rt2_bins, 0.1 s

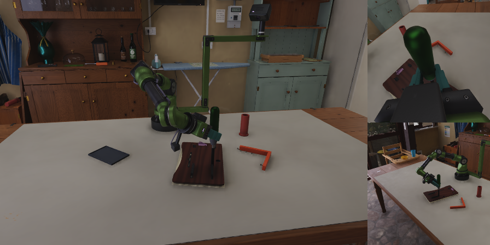R 467 132 144, -40 76 -51, 88 48 2, 33. Camera 1257 -93 507, -92 14 -36, 15 99 0

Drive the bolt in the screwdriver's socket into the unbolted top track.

0 123 126 128 132 118 128 255
